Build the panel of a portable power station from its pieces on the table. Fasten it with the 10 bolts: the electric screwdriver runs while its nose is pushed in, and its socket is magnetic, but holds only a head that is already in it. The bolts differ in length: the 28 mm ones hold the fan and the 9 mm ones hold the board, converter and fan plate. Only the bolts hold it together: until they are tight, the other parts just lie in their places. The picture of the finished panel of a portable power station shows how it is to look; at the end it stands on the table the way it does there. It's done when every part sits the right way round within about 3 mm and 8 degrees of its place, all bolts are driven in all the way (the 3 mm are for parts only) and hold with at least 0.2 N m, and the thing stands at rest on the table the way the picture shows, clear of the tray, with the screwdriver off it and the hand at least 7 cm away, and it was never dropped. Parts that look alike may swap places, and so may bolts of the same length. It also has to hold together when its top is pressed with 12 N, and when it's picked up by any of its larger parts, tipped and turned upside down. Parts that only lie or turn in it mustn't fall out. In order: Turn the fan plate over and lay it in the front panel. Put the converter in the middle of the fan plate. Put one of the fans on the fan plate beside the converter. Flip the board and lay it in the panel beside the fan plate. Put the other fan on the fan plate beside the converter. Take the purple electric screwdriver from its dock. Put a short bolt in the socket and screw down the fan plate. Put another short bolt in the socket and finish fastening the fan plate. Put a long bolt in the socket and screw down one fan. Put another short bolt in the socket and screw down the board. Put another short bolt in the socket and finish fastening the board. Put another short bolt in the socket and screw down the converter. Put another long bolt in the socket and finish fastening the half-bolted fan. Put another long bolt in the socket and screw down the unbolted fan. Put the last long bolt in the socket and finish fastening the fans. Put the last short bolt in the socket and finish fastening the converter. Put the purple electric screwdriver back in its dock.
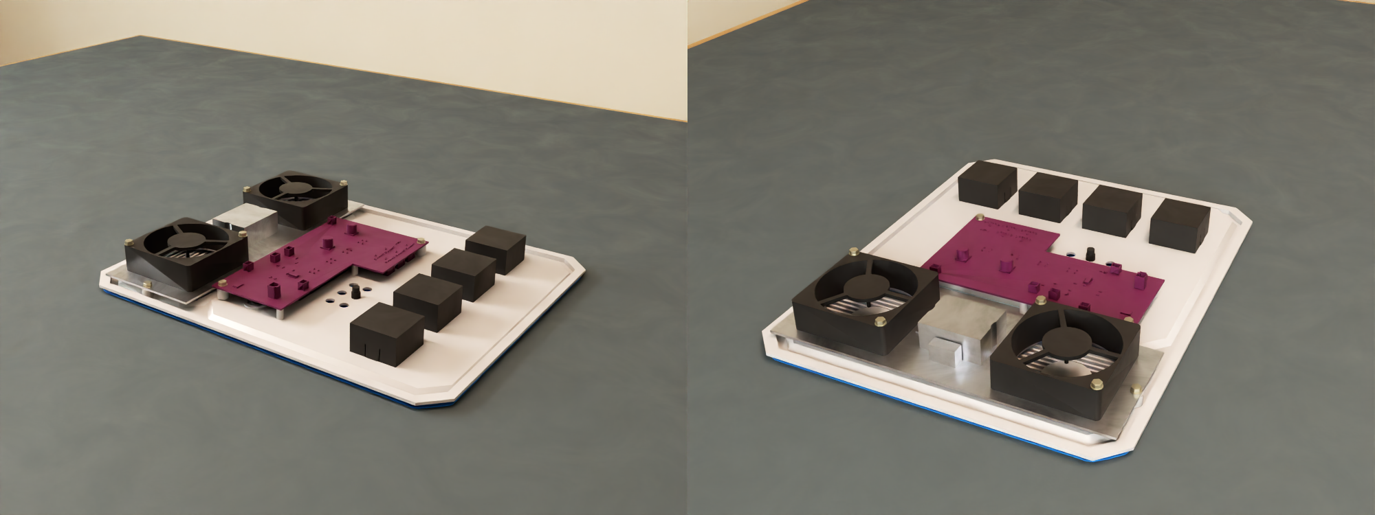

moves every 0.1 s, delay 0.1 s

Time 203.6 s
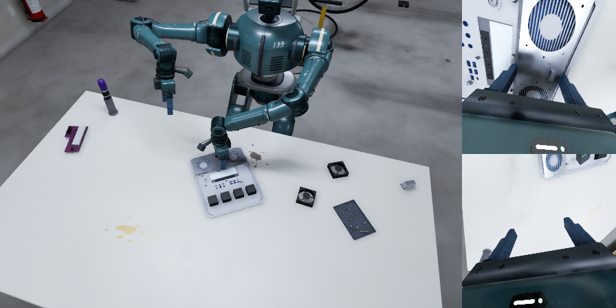C551 R437720485493597477533481408094e406682562 L488782465501600500471500596082e557699469

hold
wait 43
L500501500500500500514
L500501500500500500509
hold
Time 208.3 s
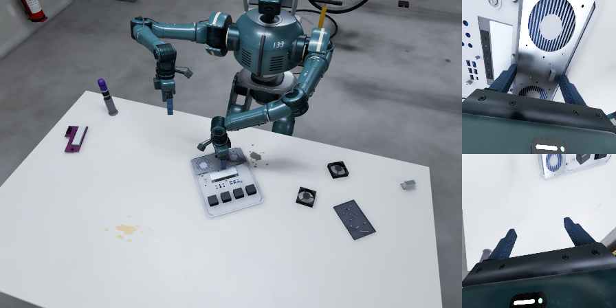C551 R437720485493597477533481408094e406682562 L488782465500600500470500595082e557699469

hold
L500500501
hold
hold
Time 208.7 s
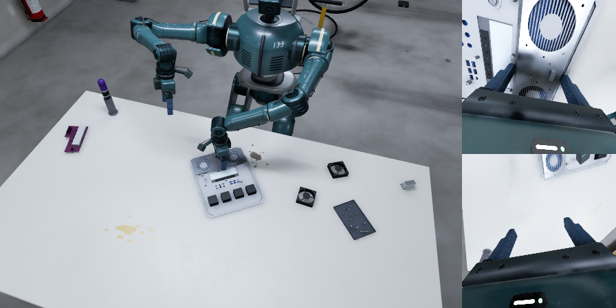C551 R437720485493597477533481408094e406682562 L488782466500600500470500595091e557699469

L500499499
L500494499
L500487500
L500478500
L500469500
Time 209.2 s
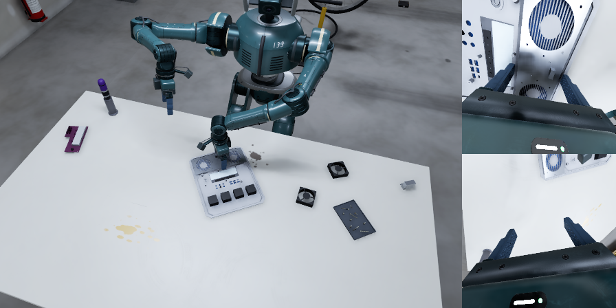C551 R437720485493597477533481408094e406682562 L488780465500600500470500595091e558697469

L500466500
L500471500
L500482500
L500491500
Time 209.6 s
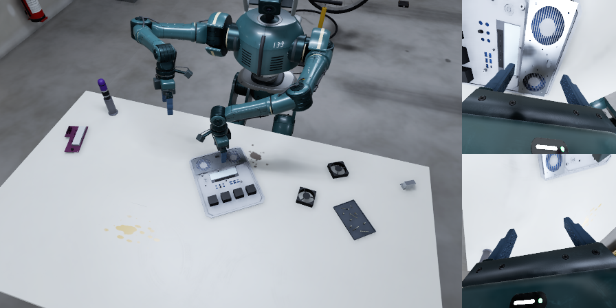C551 R437719485493597477533481408094e406682562 L488767466500600500470500595091e560690468

hold
hold
hold
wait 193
L504500499500499500500
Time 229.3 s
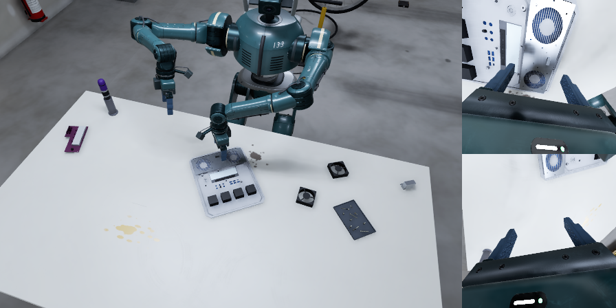C551 R437720485493597477533481408094e406682562 L488765466500600500470500595091e560689468

L511500498500498500473
L523500496500495500500
L535500493500492500500
L546499492500490500500
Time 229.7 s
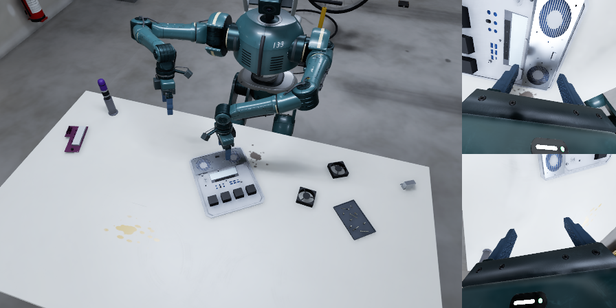C551 R437720485493597477533481408094e406682562 L494765464501600500465500594072e564688466

L553499491500489500500
L557500491500488500500
L557501490500487500500
L556501490501488500500e551492501
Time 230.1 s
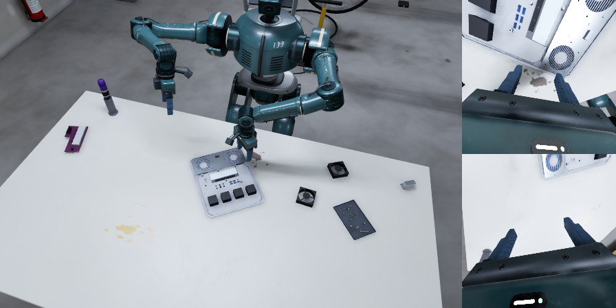C551 R437720485493597477533481408094e406682562 L516765461500600499451500587064e584685462

Re500497501 L556500490501488499500
L556500490500488499500
L557500490500488499500
L557501491501488500500
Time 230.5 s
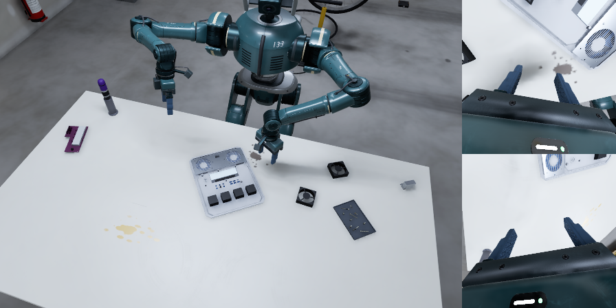C551 R437719485493597477533480408094e406681562 L540765456500600500436500577064e606681463

L557500491500488500500
L556500491500488500500
L557500491500488499500
L558500491500487499500
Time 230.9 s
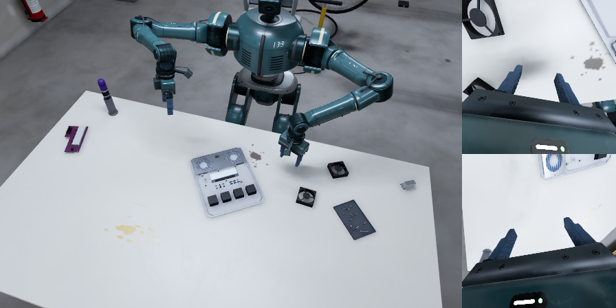C551 R437720485493597477533481408094e406681562 L563765452500600500424500564064e628682471

L557500491500488500500
L556500491501488500500
L557500490501488499500
L557500490500488499500
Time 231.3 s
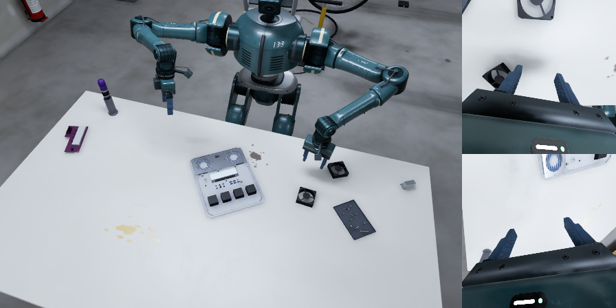C551 R437720485493597477533481408094e406681562 L587765448499600501413499550064e646685484

L556501490500488499500
L556501490500488500500
L557500490500487500500
L556500491500487499500
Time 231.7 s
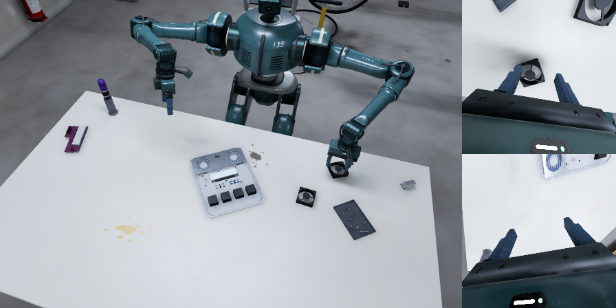C551 R437720485493597477533481408094e406681562 L611765444499600501406499534064e657690497

L556500491500488499500
L556500490500488500500
L557501490500488500500
L557501490500488499500
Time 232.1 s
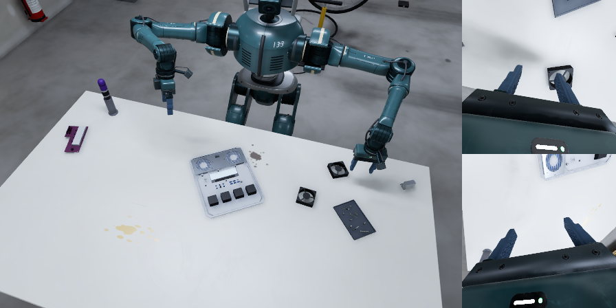C551 R437720485493597477533481408094e406681562 L634765440499600501401499517064e663693506

L556500490500488499500
L556500490500488499500
L556500490500488499500
L556501490500488499500
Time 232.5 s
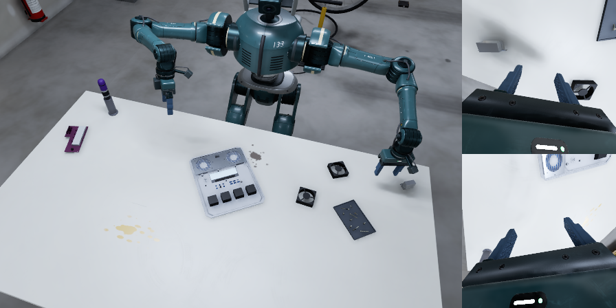C551 R437720485493597477533481408094e406681562 L658765436499600501400499499064e664693509

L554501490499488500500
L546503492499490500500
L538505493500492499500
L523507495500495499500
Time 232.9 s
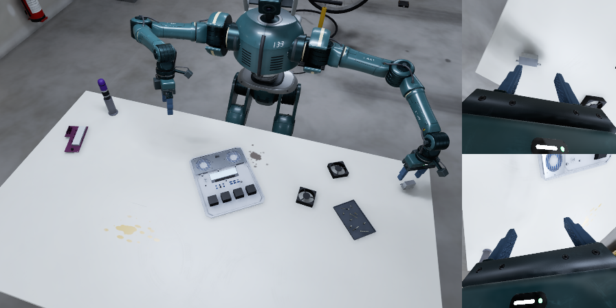C551 R437719485493597477533481408094e406681562 L679766432499600500401499484064e661693504

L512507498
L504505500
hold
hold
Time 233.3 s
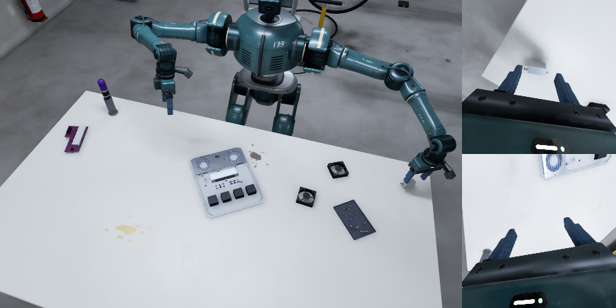C551 R437720485493597477533481408094e406681562 L683769431499600500402500481064e659694500

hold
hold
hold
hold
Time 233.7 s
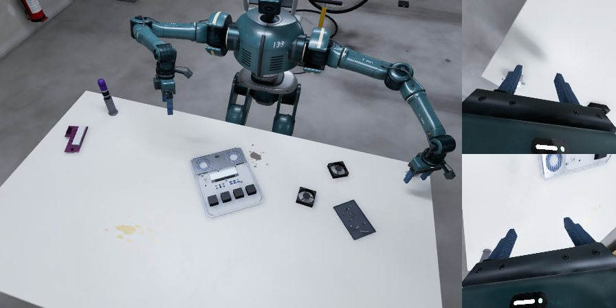C551 R437720485493597477533481408094e406681562 L683769431500600500402500481064e659694500

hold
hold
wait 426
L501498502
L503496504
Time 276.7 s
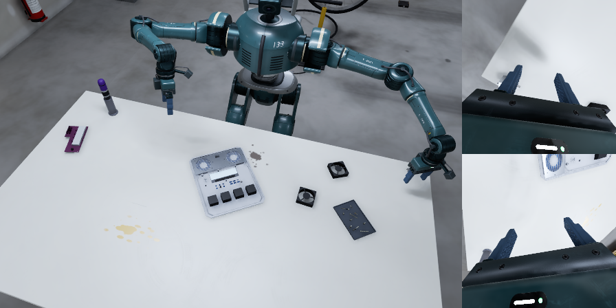C551 R437720485493597477533481408094e406681562 L683769431500600500402500481064e659694500

L507493511
L513492519
L520495530500499500500
L524499536
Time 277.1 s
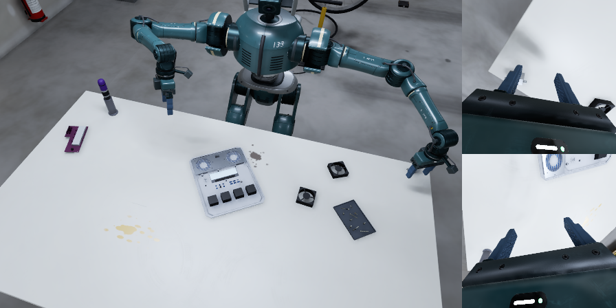C551 R437720485493597477533481408094e406681562 L687766437500600500402500481064e662693505

L522503534
L517506527
L510507517
L506506509
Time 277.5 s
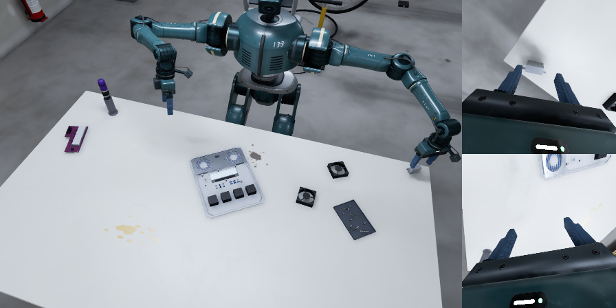C551 R437720485493597477533481408094e406681562 L696767450500600500402500480064e666695516

L502504503
L501502501
hold
L500500500
hold
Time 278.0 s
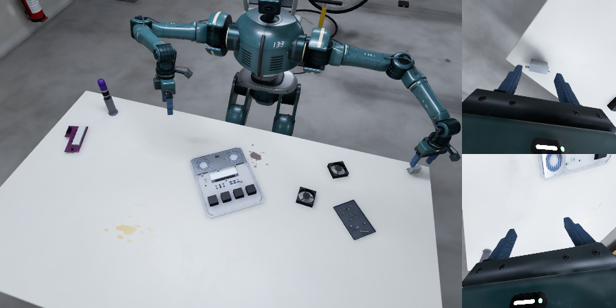C551 R437720485493597477533481408094e406681562 L697769451500600500402500480064e667695518

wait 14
L500501500
L500505500
L500509500
L500514501
L500517501
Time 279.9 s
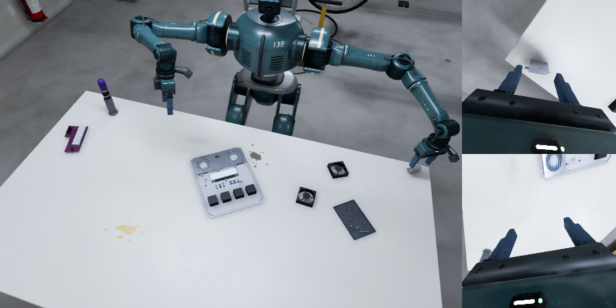C551 R437720485493597477533481408094e406681562 L697771451500600501402500480064e666695517

L500517500
L500513500
L500509500
L500505500
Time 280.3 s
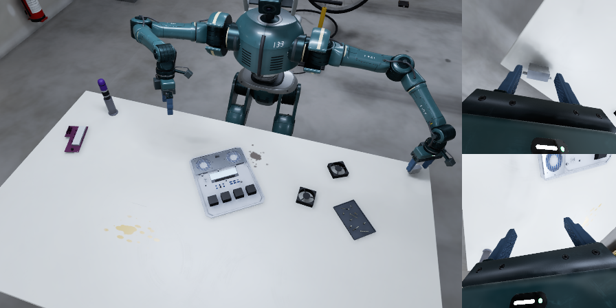C551 R437720485493597477533481408094e406681562 L696777451500600501402500480064e666695515

L500502500
L500501500
L500500500500500500464
hold
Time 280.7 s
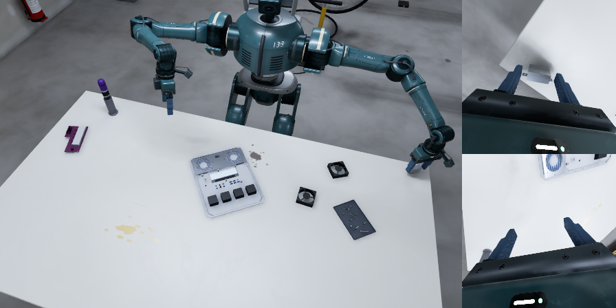C551 R437720485493597477533481408094e406681562 L697778451500600500402500480064e666695514

hold
hold
hold
hold
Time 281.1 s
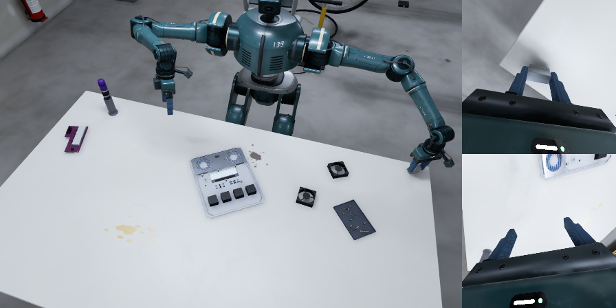C551 R437720485493597477533481408094e406681562 L697778451500600501402500480042e665695514

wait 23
L500499500
L500495500
L500488500
L499478500
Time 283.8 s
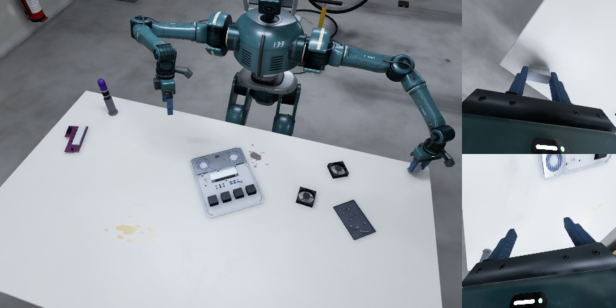C551 R437720485493597477533481408094e406681562 L697777451500600500402500480042e666695514

L495472501500501501500
L487469501501504502500
L476469502502507503500
L463472502503511504500e503504512
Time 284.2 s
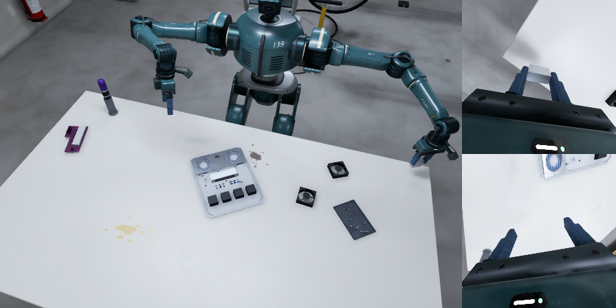C551 R437720485493597477533481408094e406681562 L693765451498600501401498484042e667695519

L453475502504514505500
L447477502504515506500
L445477502504516507500
L444478503504516508500
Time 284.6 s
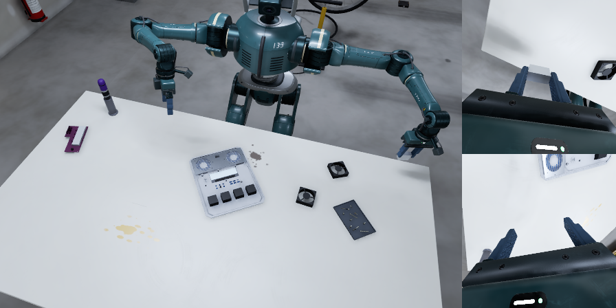C551 R437719485493597477533481408094e406682562 L673755452492599507400492503042e668696523

L444480503504516508500
L443481503503516509500
L443482503503516509500
L443482503502516509500
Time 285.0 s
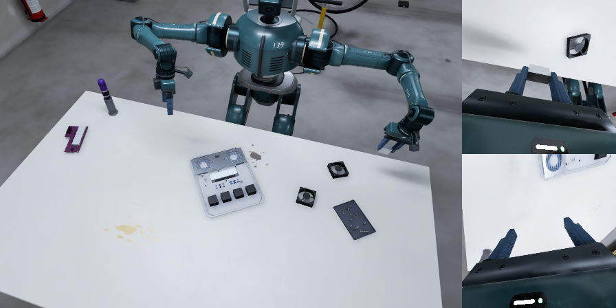C551 R437720485493597477533481408094e406682562 L651747454484598514405481525042e668695522

L442483503502516509500
L443483502502515509500
L444485502502515510500
L444486502501515510500e493493478
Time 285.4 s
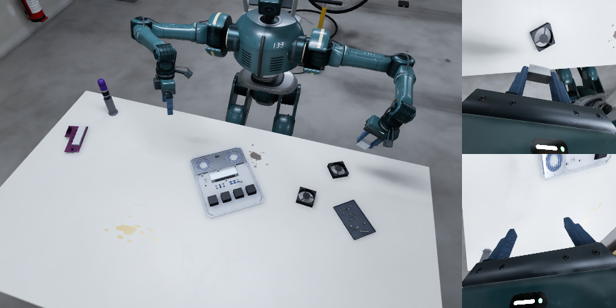C551 R437720485493597477533481408094e406682562 L627739455476595521416470544042e666694516

L445488503500515510500
L445489503500515510500e490491477
R502501499500499499500 L444490502500515510500
R506500497501497497500 L445490501499514511500e486491474
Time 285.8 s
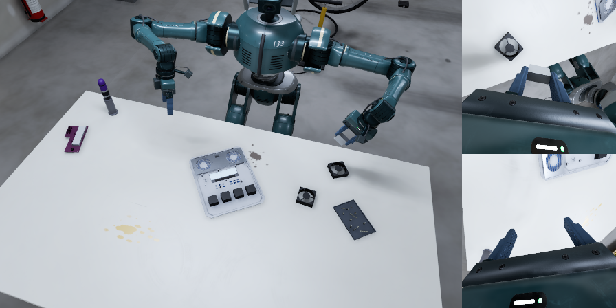C551 R437719485493597477533481408094e406680562 L604734457469591527432459561042e662691506

R514501494502494494462e502503491 L445492502499514511500
R524500489503489490500 L445492502499514511500e483492473
R534501485504485486500e505503478 L445494502499514511500
R542498481503482482500 L445493501498513512500e478488473
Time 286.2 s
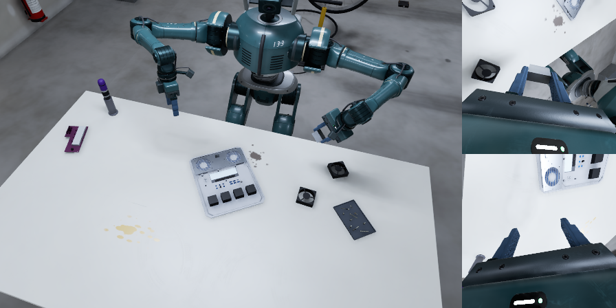C551 R444719481506598480542480411078e407680559 L581731458462586534453451573042e656690495

R547501480503480479500 L446498502498513512500
R548497478502479478500 L446495501497513512500
R549498479501479477500 L445499502497513512500
R548497479499480477500 L445500501497512513500
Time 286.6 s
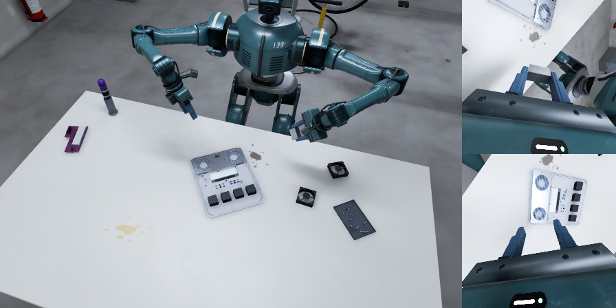C551 R463719473539592491558468425056e410682546 L558730459455581539477447582042e646686483

R547497479498481477500 L446501501497512513500
R546498480497482478500 L445501502497512513500e466504476
R545500482497485479500 L445502502496511513500
R541504487497488483500 L445502502496511513500
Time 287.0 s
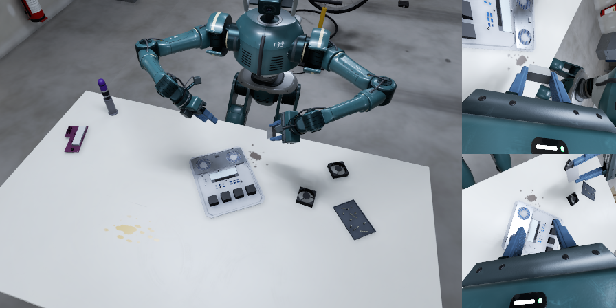C551 R483718464567574503562446443056e416688532 L535730460449574545501449586042e632688472

R535509493498492488500 L447503502496510513500
R527512497498496494500 L453502501496509512500
R520513500499499497500 L461502501497507510500
R513510501 L473501500498505507500
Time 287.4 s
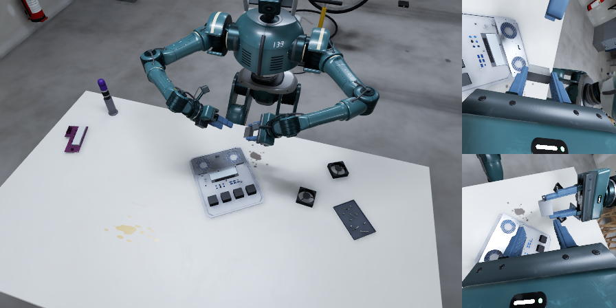C551 R496722461576564508559436451056e421695524 L514731461444567549522455587042e617692465

R508506501 L484501499498502504500
L493501499499501502500
hold
hold
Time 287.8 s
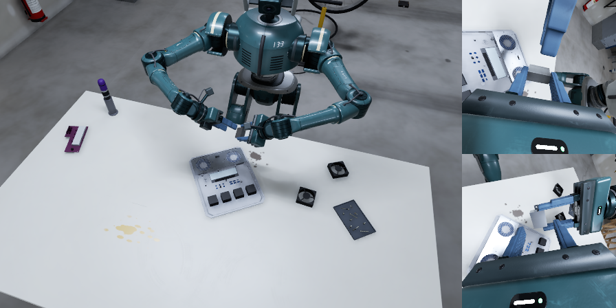C551 R499725461577563508558436451056e422697523 L508731461442564550527458586042e610695463

hold
hold
hold
R500501500
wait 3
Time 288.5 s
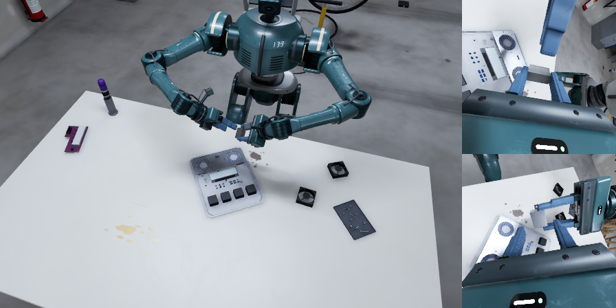C551 R499725461577563508558436451056e422697523 L508731461442564550527458586042e610695463

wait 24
R501500500
R504503500
R508507501
R513511502
R515513502
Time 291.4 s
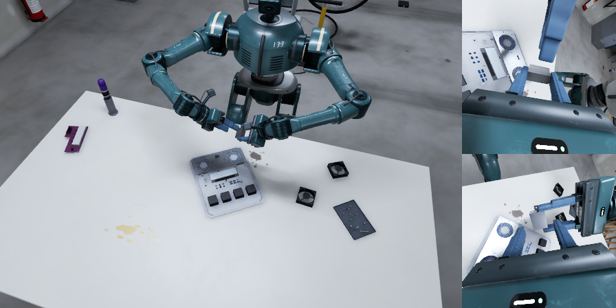C551 R501727462577564508558436451056e423697523 L508731461442564550527458586042e610695463

R515512501
R512510501
R508507501
R505504501
